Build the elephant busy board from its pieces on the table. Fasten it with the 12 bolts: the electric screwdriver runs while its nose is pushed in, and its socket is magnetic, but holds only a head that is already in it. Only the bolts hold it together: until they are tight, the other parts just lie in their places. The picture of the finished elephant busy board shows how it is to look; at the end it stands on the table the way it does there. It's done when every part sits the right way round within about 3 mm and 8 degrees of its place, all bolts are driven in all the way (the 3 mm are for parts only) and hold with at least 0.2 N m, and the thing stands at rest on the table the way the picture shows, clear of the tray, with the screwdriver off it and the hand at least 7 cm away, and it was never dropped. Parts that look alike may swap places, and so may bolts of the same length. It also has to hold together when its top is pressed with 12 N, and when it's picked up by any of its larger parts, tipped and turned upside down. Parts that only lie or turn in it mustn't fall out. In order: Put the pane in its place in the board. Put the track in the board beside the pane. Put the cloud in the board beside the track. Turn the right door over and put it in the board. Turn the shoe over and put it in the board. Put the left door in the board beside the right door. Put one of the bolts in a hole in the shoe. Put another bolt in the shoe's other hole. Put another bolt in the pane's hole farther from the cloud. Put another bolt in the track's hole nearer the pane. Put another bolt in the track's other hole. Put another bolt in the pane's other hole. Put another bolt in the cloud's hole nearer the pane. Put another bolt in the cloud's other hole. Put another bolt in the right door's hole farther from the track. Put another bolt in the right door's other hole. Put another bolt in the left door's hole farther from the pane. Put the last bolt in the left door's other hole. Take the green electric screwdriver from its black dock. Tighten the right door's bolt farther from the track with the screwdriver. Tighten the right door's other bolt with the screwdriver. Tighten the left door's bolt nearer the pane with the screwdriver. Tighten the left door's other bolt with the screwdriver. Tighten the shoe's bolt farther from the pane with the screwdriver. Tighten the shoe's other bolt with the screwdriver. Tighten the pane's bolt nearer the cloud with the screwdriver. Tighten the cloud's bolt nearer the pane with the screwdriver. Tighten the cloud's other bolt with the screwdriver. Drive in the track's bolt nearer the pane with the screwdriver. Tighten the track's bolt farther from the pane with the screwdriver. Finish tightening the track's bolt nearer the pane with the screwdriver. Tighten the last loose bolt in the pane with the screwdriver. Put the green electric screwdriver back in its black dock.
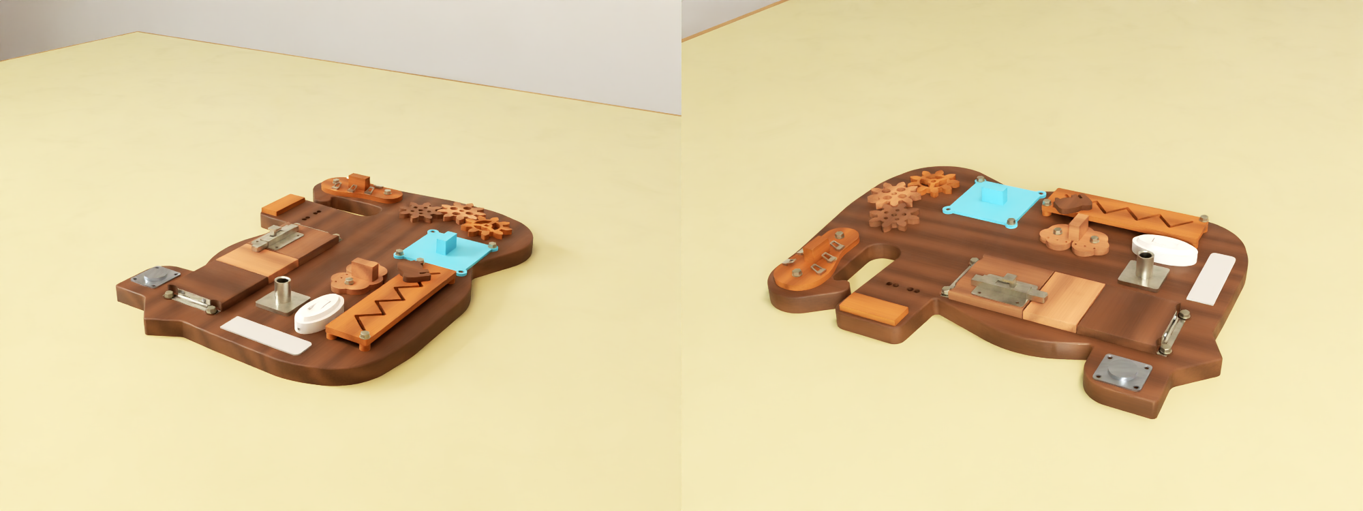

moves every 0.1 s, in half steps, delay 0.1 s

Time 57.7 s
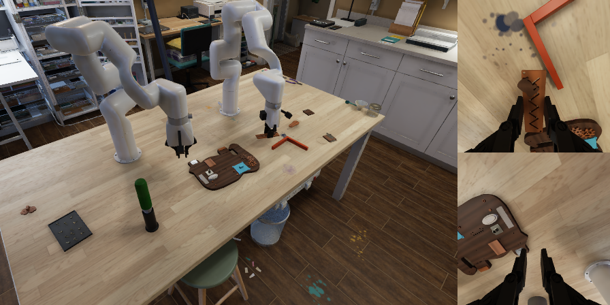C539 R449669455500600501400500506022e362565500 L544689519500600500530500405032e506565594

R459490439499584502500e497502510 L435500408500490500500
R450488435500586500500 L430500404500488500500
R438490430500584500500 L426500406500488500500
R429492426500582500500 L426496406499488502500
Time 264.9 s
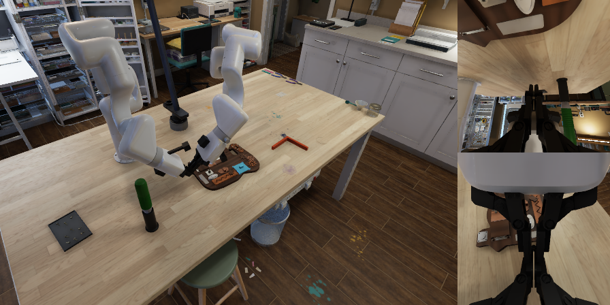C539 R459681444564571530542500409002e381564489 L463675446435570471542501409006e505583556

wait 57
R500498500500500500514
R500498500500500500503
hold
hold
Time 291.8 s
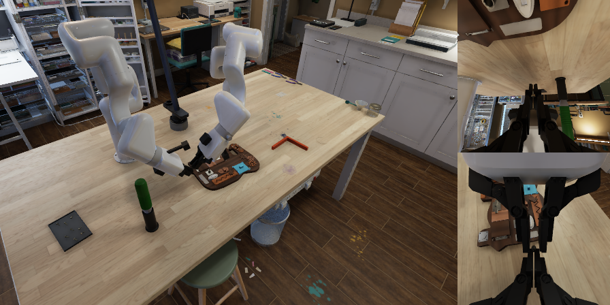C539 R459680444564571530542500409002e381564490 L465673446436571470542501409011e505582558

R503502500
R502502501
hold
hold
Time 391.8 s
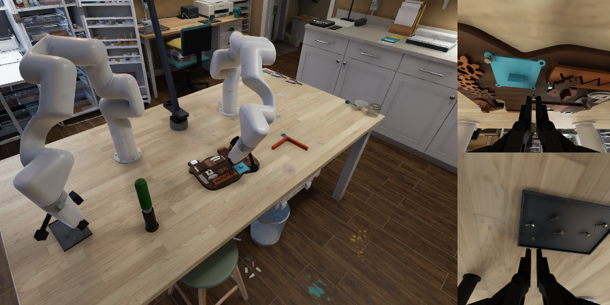C539 R372695389511598518416500554008e377571463 L503694477466588533430500428006e514590551

hold
L502502501
hold
hold
hold
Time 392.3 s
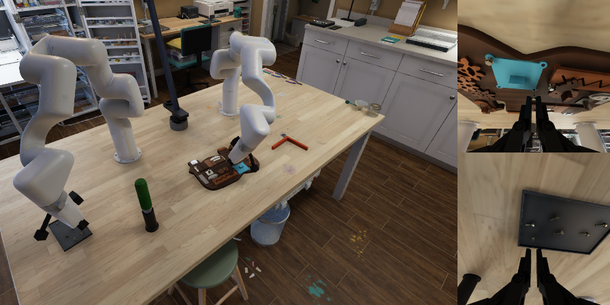C539 R372695389511598518416500554008e377571463 L503694477466588533430500428006e514590551

hold
hold
L500504500
L500508500
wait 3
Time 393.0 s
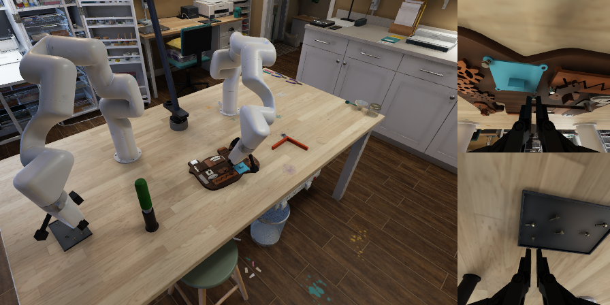C539 R372695389511598518416500554008e377571463 L503695477466588533430500428006e514590550

hold
hold
hold
hold
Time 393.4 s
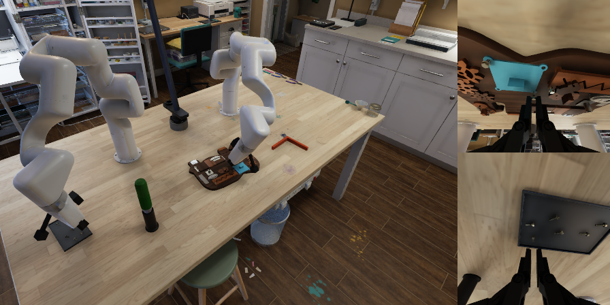C539 R372695389511598518416500554008e377571463 L503695477466588533430500428006e514590551

hold
hold
hold
L500504500
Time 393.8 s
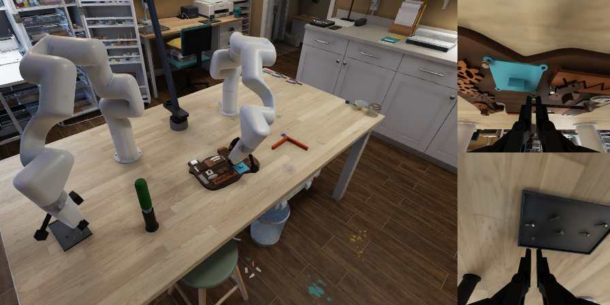C539 R372695389511598518416500554008e377571463 L503695477466588533430500428006e514590551

L500508500
L500510500
hold
hold
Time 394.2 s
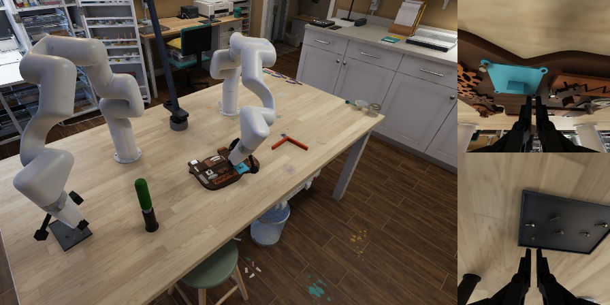C539 R372695389511598518416500554008e377571463 L503697477466588533430500428006e514591550

hold
hold
hold
hold
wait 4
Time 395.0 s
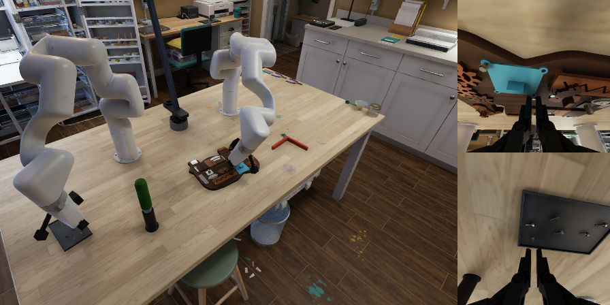C539 R372695389511598518416500554008e377571463 L503697477466588533430500428006e514591550

hold
hold
hold
hold
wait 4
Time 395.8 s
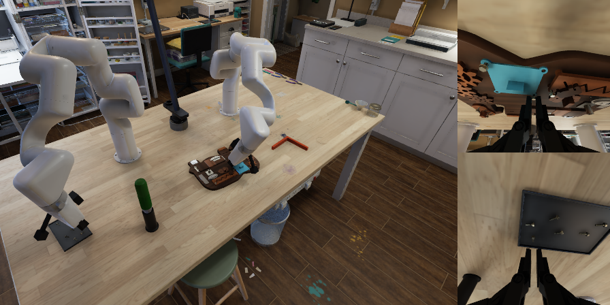C539 R372695389511598518416500554008e377571463 L503697477466588533430500428006e514591550

hold
hold
hold
hold
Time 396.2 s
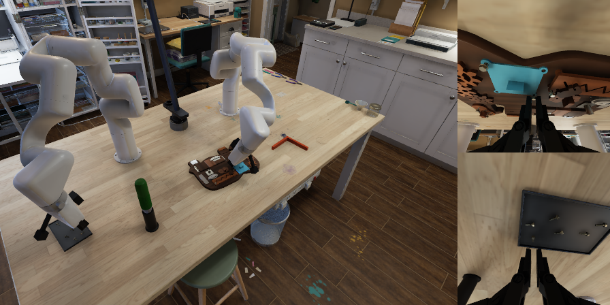C539 R372695389511598518416500554008e377571463 L503697477466588533430500428006e514591550

hold
hold
hold
hold
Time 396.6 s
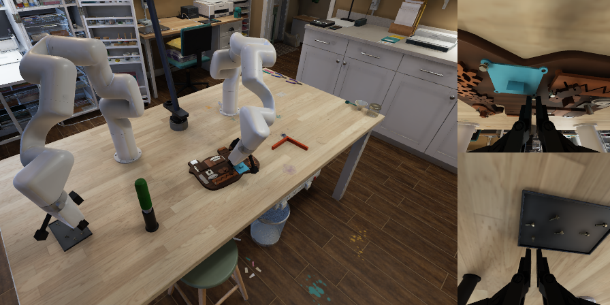C539 R372695389511598518416500554008e377571463 L503697477466588533430500428006e514591550

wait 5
R502510501500498500500
R502522501500496500500
R503528502
R501520498
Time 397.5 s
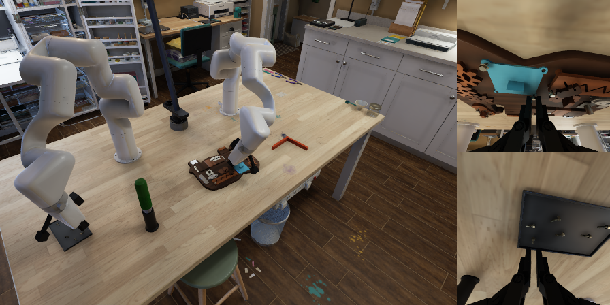C539 R372698389511598518415500553008e378572461 L503697477466588533430500428006e514591550

R500514500
R500508500
R500506500
R501504498
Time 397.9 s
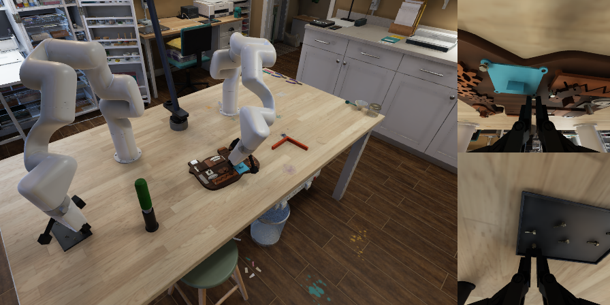C539 R372700389511598518415500553008e378573459 L503697477466588533430500428006e514591550

R500504500
hold
hold
hold
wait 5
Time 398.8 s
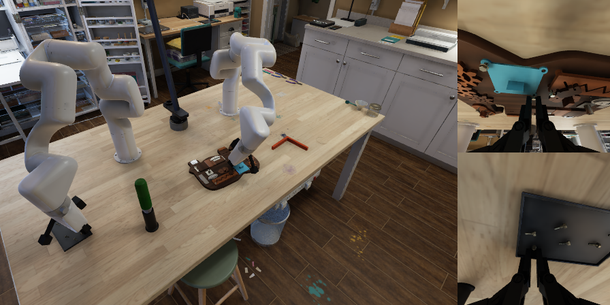C539 R372701389511598518415500553008e378573459 L503697477466588533430500428006e514591550

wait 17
R500502500500498500492
hold
R500502500500500500500
hold
hold
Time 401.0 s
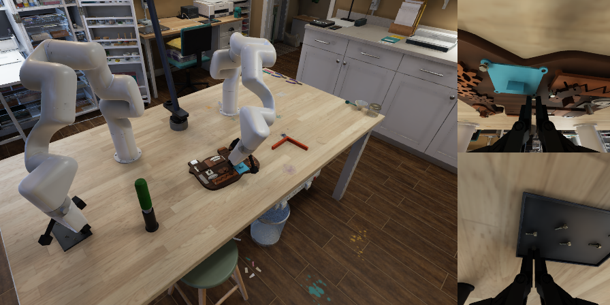C539 R372701389511598518415500552002e378573459 L503697477466588533430500428006e514591550

hold
hold
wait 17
L500502500500500500514
L500502500500500500505
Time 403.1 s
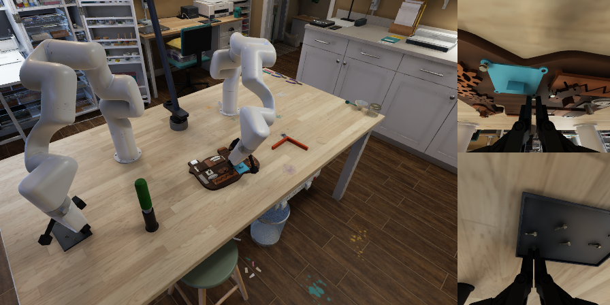C539 R372701389511598518415500552002e378573459 L503697477466588533430500428006e514591550

hold
hold
R502488504498496499500
R507464511497490498500
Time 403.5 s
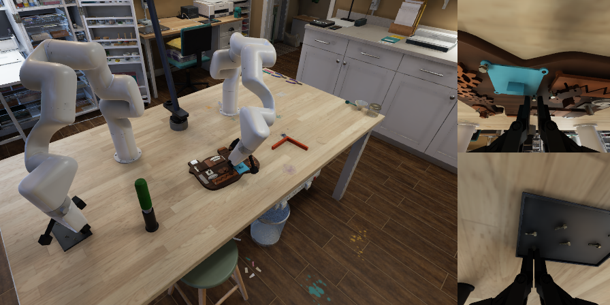C539 R372700390511598518414500552002e378573460 L503697477466588533430500428011e514591550

R521450525491468493500
R541456548484438485500
R555474572481418479500 L500496500
R558480574477410477500 L500488500
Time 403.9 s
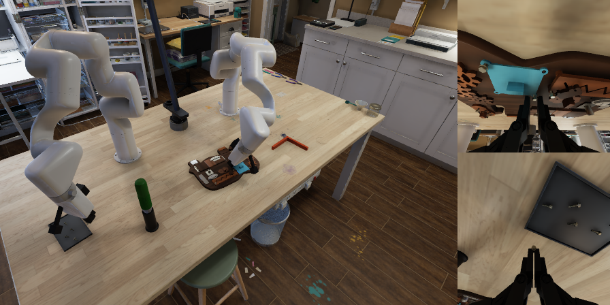C539 R381691400515598512401515507002e377567474 L503696477466588533430500428011e514591550

R561486571476408476500 L498474499500498500500
R565490567473406476500 L494460495498494499500
R568488556472408478500 L478450480496476499500
R572486544470408476500 L451448459492450501500
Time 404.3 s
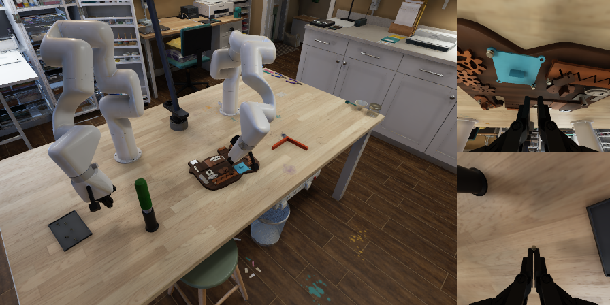C539 R393689412524597507417524449002e378564490 L501689475464589529436499423011e513588553

R581482536470408474500 L431450443489428504500
R588480531468410472500 L424446432491418508500
R595476534470410471500 L425444430495416516500
R593478543471418469500 L428448436497422523500
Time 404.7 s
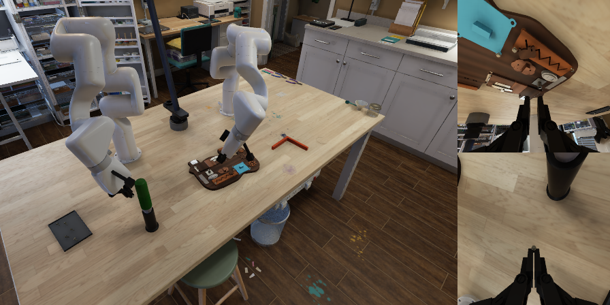C539 R410685419538592506470519407002e376564498 L487679462451587502484493402011e509581559

R596476553474424469500 L430450440499428530500
R591476559479436468500e493502522 L435456446502438532500
R593474563485444468500 L443470453504446531500
R593474563492452468500 L446486462503460525500
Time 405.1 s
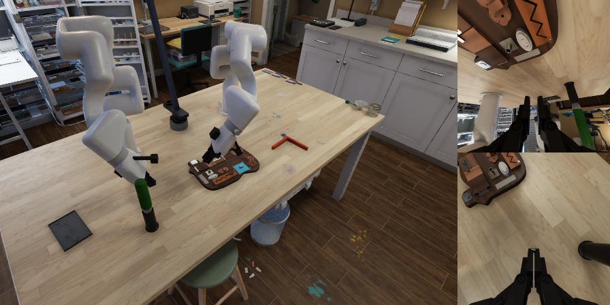C539 R430680431553584514520504402002e374564503 L474669451438576478531497405011e507579561

R595476554500464472500 L451506472502474517500
R601478539504474475500 L463518479500486510500
R592490529508482481500 L474518487
R576502520507490488500 L487512494
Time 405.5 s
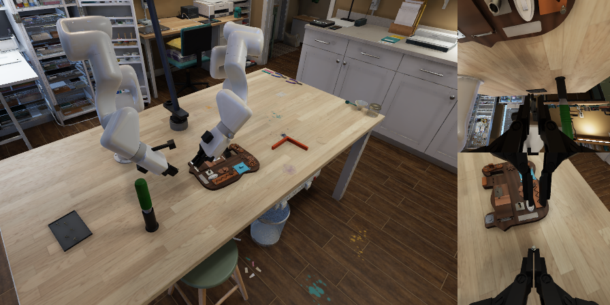C539 R449676440562574527540499408002e376564498 L466672447435571471542501409011e506581558

R558514518506496492500 L495506496
R541520512
R524520509 L498502499
R513514506500500500500
